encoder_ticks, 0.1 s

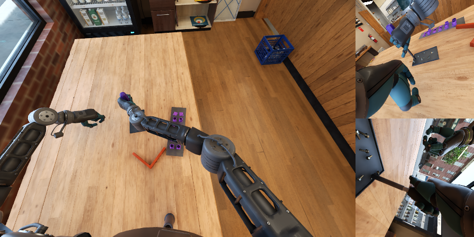R joints 60 -19 -94 51 -22 -31 13, 590 323 129, 95 7 -29, -7 100 1, 0, tips 65 95 79, 21 29 72, 5 27 64, -11 31 65. L joints -25 62 19 101 93 -62 -52, 421 479 72, 0 0 -100, -71 71 0, 3, tips 18 -34 107, 18 -60 108, 6 -43 74, -10 -40 66. Torso joints 325. Base. Head 7 66. Camera 219 7 706, 41 5 -91, 12 -99 0
2730,1833,982,2632,1802,1696,2198,0,65,95,79,21,29,72,5,27,64,-11,31,65,1766,2759,2267,3193,3101,1345,1451,3,18,-34,107,18,-60,108,6,-43,74,-10,-40,66,325,0,0,2048,2128,2794

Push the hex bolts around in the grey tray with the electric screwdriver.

2731,1833,983,2632,1806,1697,2196,0,64,96,79,21,30,67,5,30,60,-11,33,60,1766,2759,2266,3192,3102,1345,1451,3,18,-34,107,18,-59,108,6,-43,74,-10,-40,66,325,0,0,2048,2127,2794
